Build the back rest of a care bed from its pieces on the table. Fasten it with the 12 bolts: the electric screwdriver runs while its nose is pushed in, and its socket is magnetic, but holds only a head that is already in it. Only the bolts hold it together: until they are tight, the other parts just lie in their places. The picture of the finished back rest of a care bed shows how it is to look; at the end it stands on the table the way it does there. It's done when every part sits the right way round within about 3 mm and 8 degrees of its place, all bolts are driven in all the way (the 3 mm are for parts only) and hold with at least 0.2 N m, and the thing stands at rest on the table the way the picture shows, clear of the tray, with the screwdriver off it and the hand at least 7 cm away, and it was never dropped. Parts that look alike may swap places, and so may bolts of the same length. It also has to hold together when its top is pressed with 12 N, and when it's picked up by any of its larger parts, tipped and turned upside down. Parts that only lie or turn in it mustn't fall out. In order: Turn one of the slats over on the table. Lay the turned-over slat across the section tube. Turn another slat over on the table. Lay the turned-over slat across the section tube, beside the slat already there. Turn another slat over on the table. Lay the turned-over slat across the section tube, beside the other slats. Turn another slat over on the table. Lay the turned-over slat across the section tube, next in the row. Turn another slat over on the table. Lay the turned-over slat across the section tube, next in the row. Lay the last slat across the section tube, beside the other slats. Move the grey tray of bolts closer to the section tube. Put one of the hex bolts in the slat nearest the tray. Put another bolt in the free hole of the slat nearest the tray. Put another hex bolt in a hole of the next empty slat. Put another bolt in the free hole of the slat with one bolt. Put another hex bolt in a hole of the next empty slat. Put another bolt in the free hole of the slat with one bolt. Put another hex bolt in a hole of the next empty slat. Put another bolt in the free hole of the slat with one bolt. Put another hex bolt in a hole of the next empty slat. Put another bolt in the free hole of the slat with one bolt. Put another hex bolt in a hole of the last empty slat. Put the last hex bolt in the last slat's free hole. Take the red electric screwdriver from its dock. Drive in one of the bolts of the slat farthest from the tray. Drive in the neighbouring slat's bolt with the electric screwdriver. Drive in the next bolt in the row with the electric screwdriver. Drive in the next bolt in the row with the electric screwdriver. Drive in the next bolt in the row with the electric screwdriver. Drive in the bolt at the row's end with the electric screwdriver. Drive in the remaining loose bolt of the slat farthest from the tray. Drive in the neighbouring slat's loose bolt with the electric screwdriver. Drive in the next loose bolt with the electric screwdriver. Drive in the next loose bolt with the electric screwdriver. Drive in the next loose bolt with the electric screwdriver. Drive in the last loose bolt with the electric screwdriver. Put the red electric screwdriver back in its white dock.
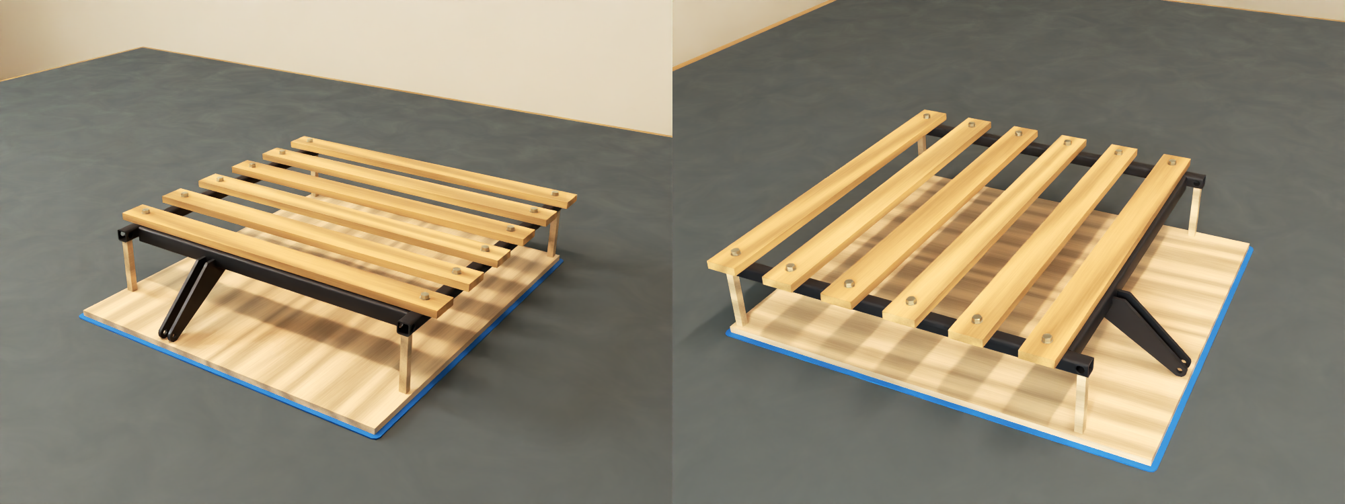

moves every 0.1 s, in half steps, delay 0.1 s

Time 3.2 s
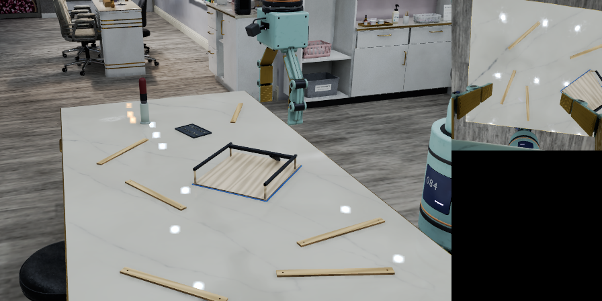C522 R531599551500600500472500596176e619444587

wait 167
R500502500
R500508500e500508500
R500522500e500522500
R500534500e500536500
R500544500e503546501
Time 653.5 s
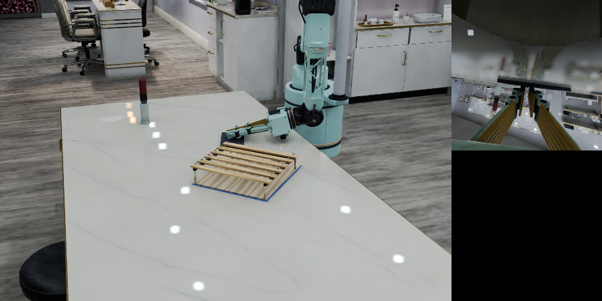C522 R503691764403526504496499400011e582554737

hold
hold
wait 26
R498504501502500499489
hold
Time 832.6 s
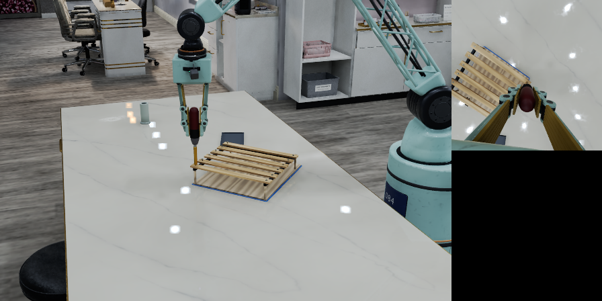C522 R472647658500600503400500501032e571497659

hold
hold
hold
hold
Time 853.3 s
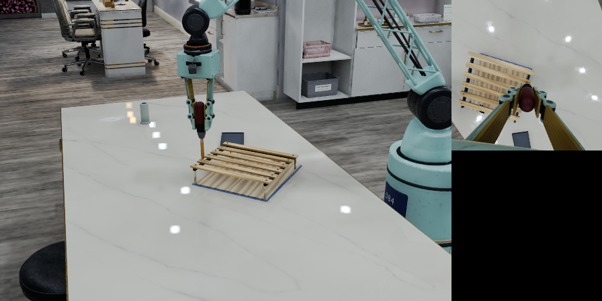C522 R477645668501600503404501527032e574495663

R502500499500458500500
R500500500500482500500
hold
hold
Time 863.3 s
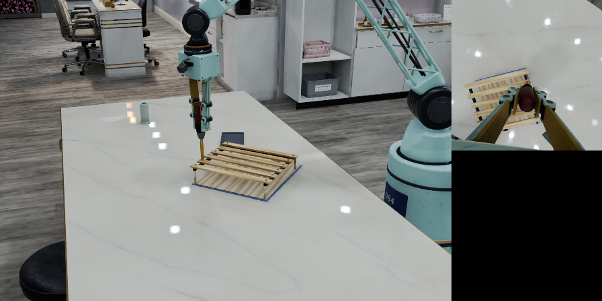C522 R477646669502600501440500580032e574495664

hold
hold
hold
hold
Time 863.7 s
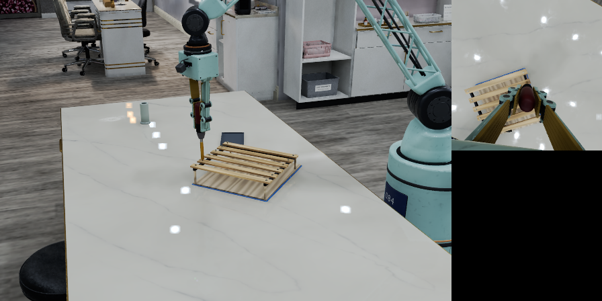C522 R477646668502600501442500582032e574495664

hold
hold
hold
hold
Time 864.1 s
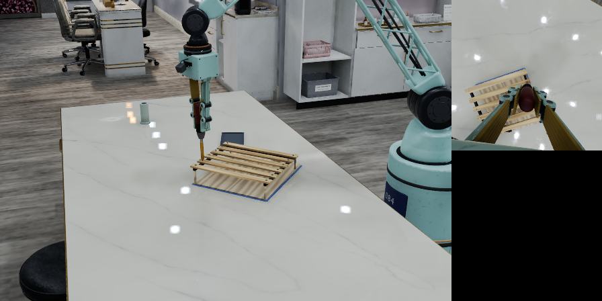C522 R477646668502600501442500582032e574495664

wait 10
R500502500
R498504501
R498506501
R500510500
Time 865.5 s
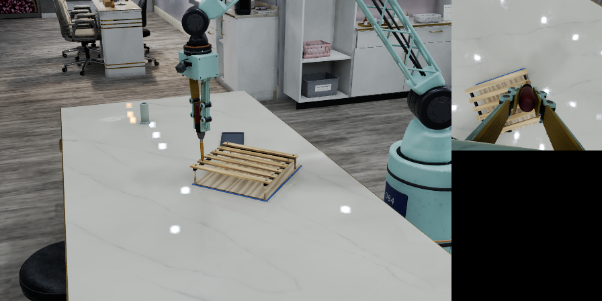C522 R477646669502600501442500582032e573496664

R500510500
R500510500
R500508500500500500500
R500508500
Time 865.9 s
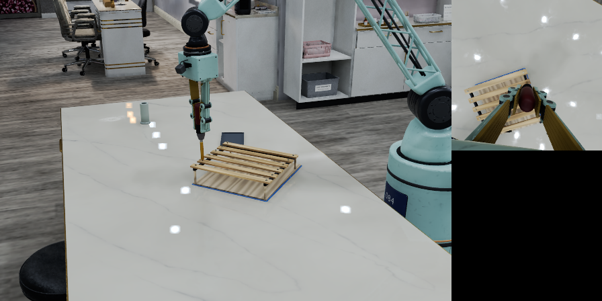C522 R477647668503600501442500581032e573496664

R500508500
hold
hold
hold
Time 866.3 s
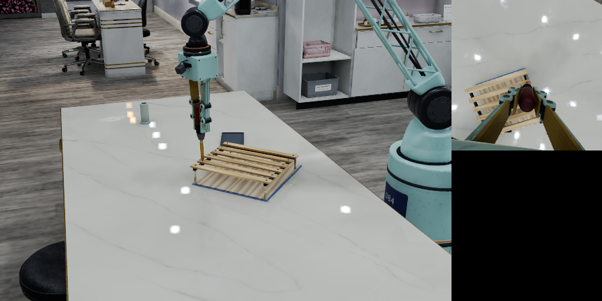C522 R477647668503600501442501582032e573496664

hold
R500508500
R501508502
hold
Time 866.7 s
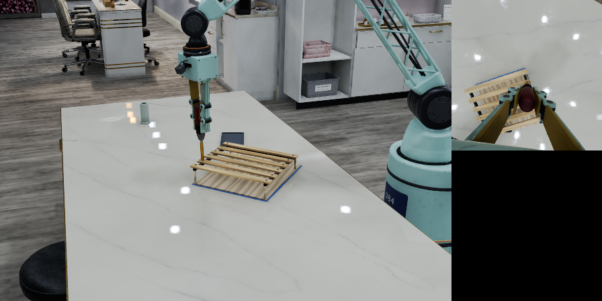C522 R477647668503600501442501581032e572496664

hold
hold
hold
hold
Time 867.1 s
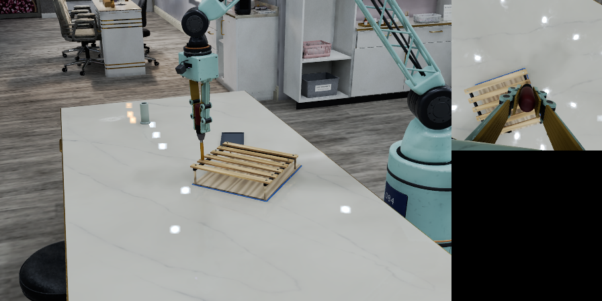C522 R477647669502600501442501582032e573496664

hold
hold
hold
hold
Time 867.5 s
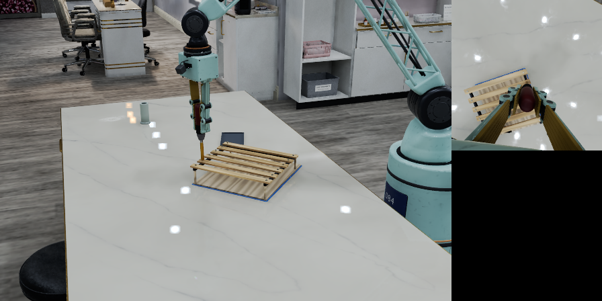C522 R477647669502600501442501582032e573496664

R500506500
hold
R502506499
hold
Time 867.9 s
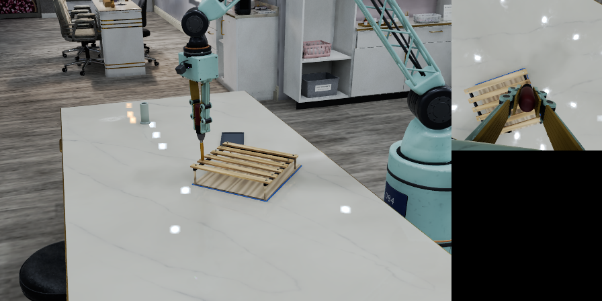C522 R477647669502600501442501582032e573496664

hold
hold
hold
R503506501
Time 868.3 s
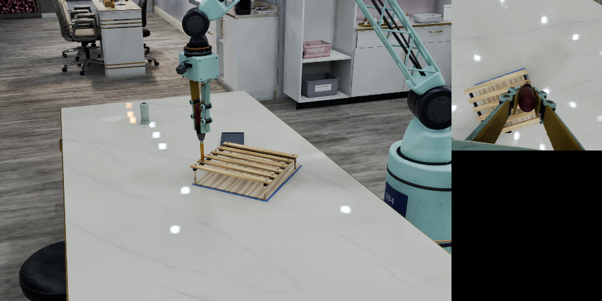C522 R477647668502600501442500582032e573496664

hold
R502506499
hold
hold
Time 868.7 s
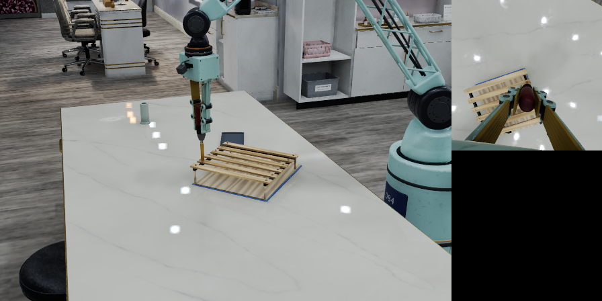C522 R478647669502600501442500582032e573496664

hold
hold
R500506500
hold
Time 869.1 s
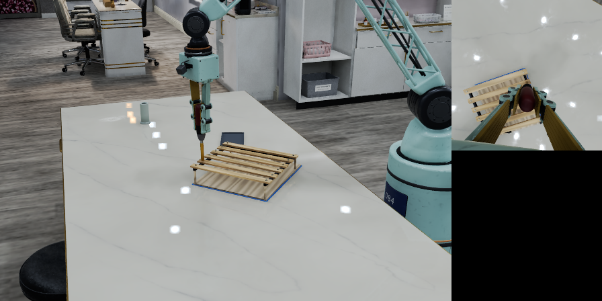C522 R478647668502600501442500582032e573496664

R500508500
hold
hold
hold
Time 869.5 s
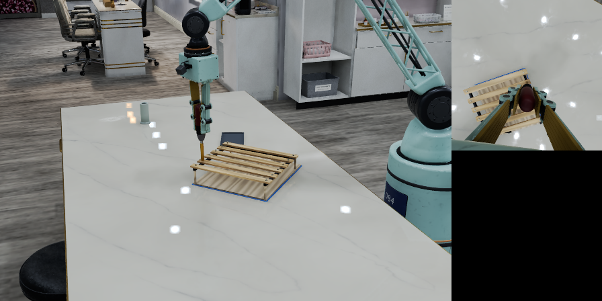C522 R477648668502600501442500581032e573496664

hold
hold
R502506499
hold
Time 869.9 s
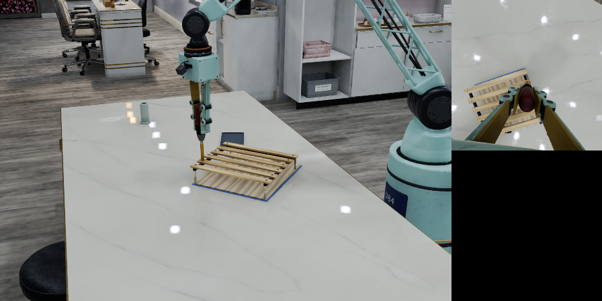C522 R477648668502600501442500582032e573496664

R502508499
hold
hold
hold
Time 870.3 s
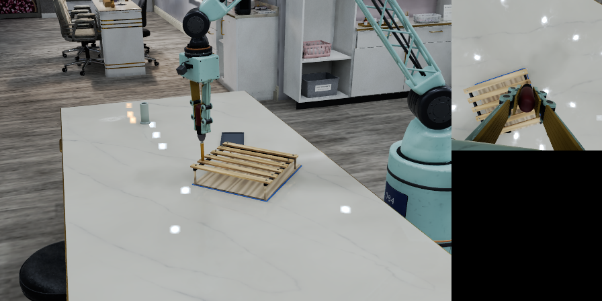C522 R478648668502600501442500581031e573496664

hold
hold
R497502499
R497500499
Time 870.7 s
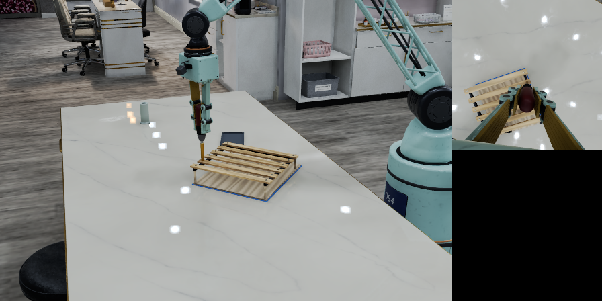C522 R478648668502600501442501581031e573496664

R500500500
R500500500
hold
hold
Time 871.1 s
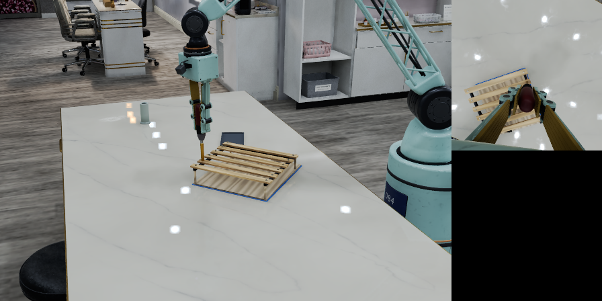C522 R478647668502600501442501581031e573496664

hold
hold
hold
hold
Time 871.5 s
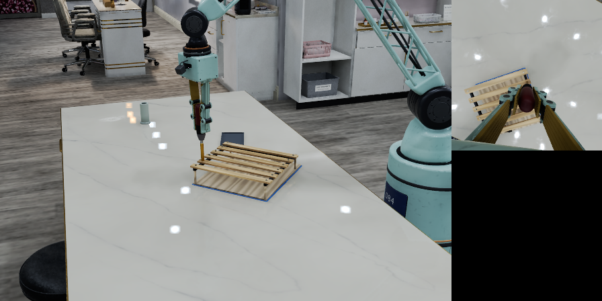C522 R477647668503600501442501581031e573496664

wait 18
R500498500
R500492500
R502484504
R505474509
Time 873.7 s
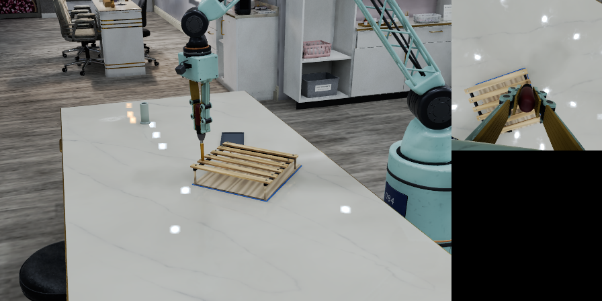C522 R477647668503600501442501582031e573496664

R512476523
R518484538
R520494544
R517502536
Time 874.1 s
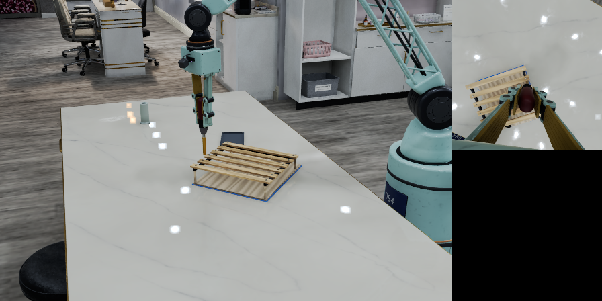C522 R480643673502600501442500581031e577493666

R513506520
R507504508
R501500502
hold
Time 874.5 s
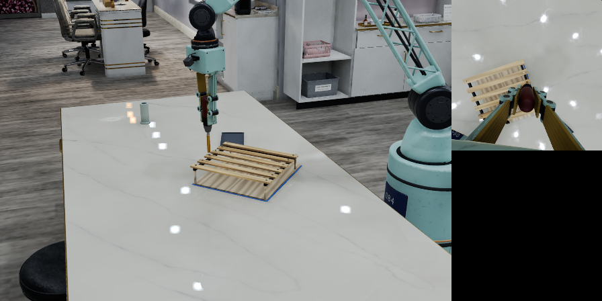C522 R483644679502600501442501582031e578493669

hold
hold
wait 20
R501502502
R501504502
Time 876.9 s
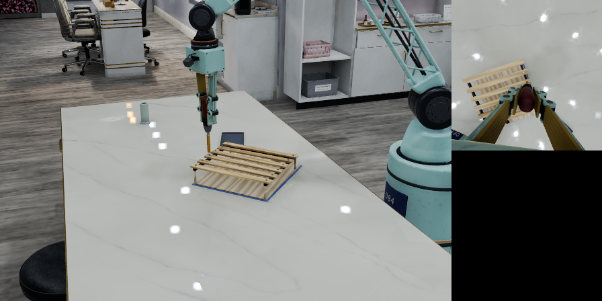C522 R483644679502600501442500582031e578493669

R501506502
R500504500
R500504500
R500502500
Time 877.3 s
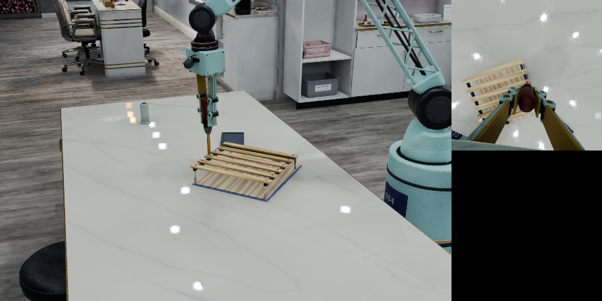C522 R483645679503600501442500582031e577493669

R499502498
R501500497
R502498499501476502500
R503498501501442502500
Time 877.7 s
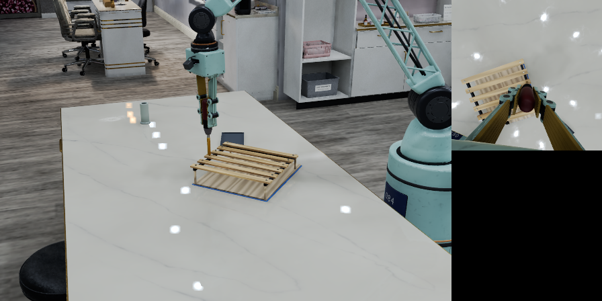C522 R483646678503600501440500580031e577493669

R501498502500424500500
R500498500500420500500
R500498500500422500500
R500500500500422500500
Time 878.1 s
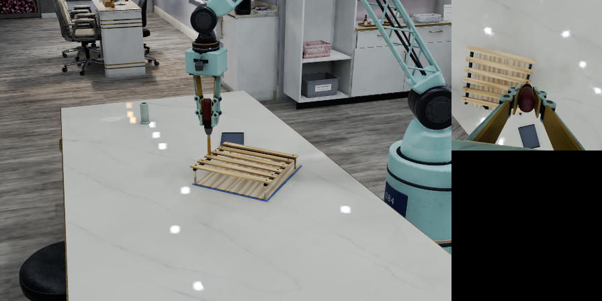C522 R483646679501600502406500534031e578493668

R500498500500446500500
R500498500500478500500
hold
hold
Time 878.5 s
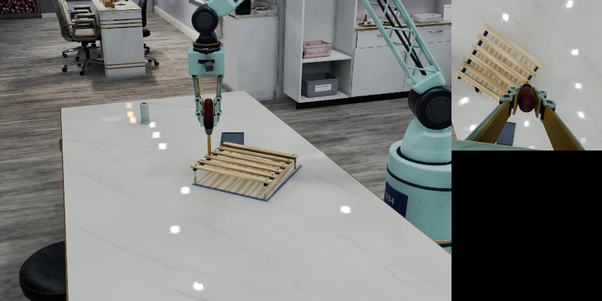C522 R483646679500600503400500502031e578492668

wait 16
R502500499
R502502499
R502504499
R500508500
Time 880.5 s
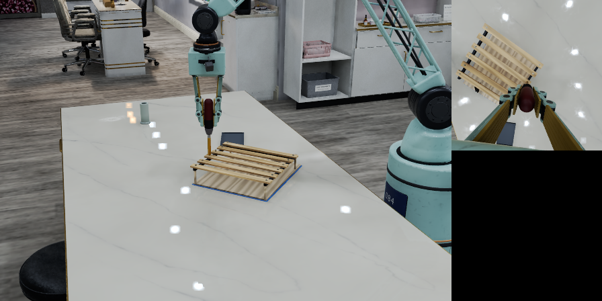C522 R483646678500600503400500502031e579492668

R500510500
R500510500
hold
R503508501
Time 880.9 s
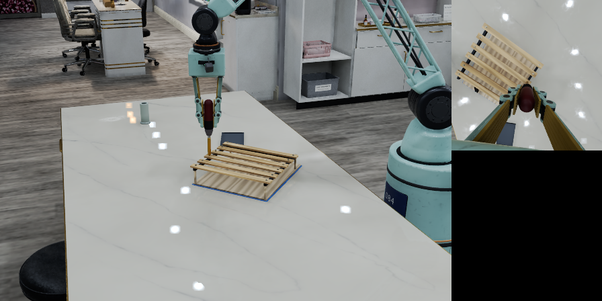C522 R483647678500600503400500502031e578493668

hold
hold
R500508500
hold
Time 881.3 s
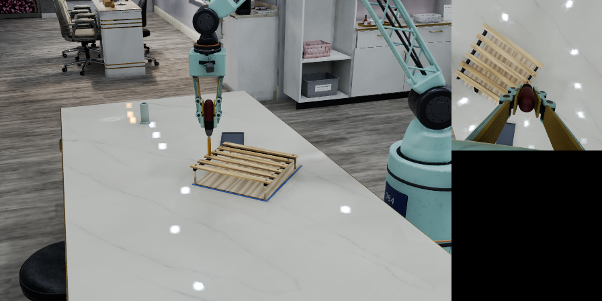C522 R483647679500600503400499502031e578492668

hold
R502508499
hold
R500508500
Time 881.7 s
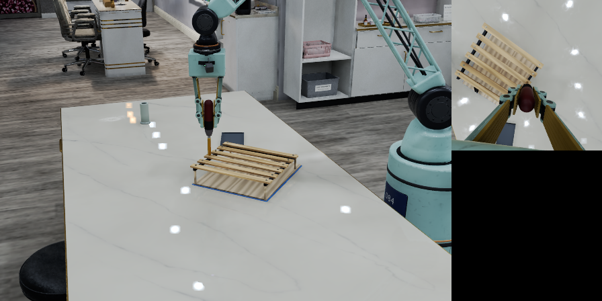C522 R483647679500600503400500502031e578493668

hold
R501508502
hold
hold
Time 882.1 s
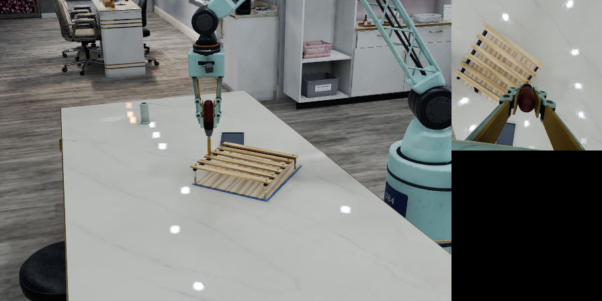C522 R483647679500600503400500502031e578493668

hold
hold
hold
hold
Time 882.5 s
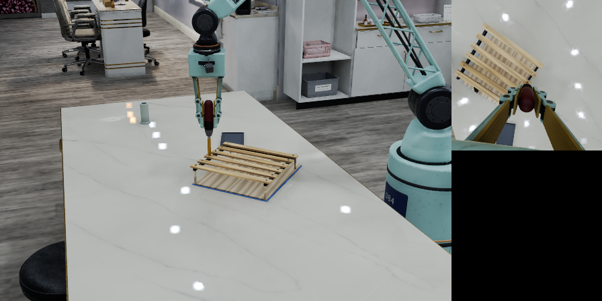C522 R483647679500600502400500502031e578493668

hold
hold
hold
hold
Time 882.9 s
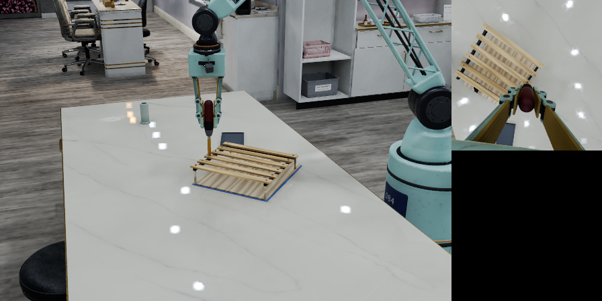C522 R483647679500600503400500502031e578493668

hold
hold
hold
R502508499
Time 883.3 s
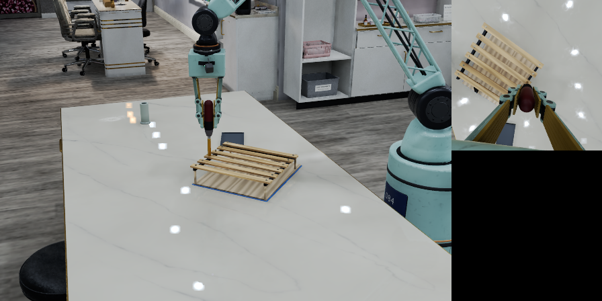C522 R483647679500600502400500502031e578493668

hold
hold
hold
hold
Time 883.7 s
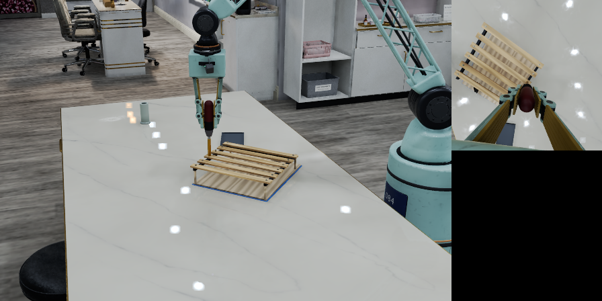C522 R483648679500600503400500502031e578493668

hold
hold
R500508500
hold
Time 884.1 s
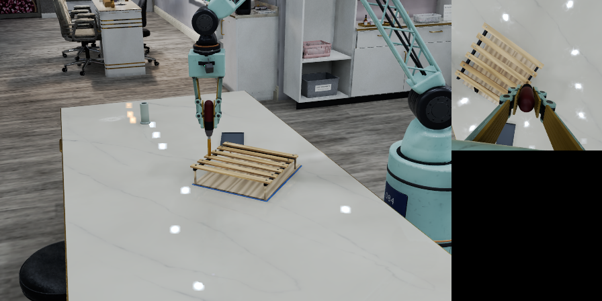C522 R483648679500600502400500502031e578493668

hold
R500506500500500500500
hold
R502506499
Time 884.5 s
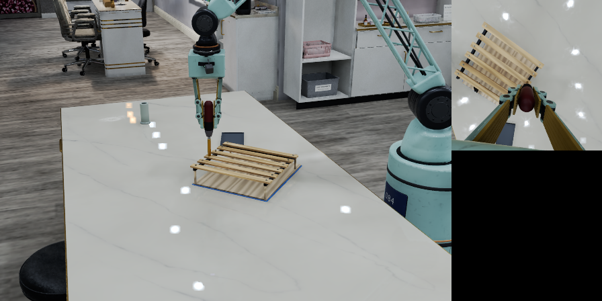C522 R483648679500600503400500502031e578493668

hold
R504508498
hold
hold
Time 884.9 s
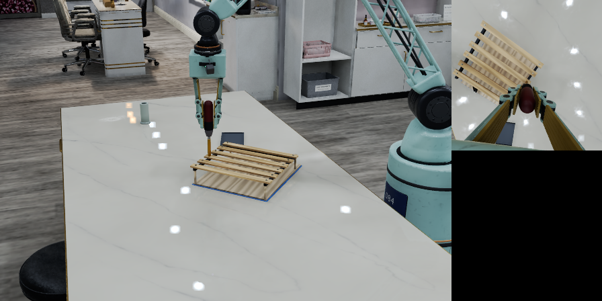C522 R483648679499600504400499502031e578492668

hold
hold
hold
hold
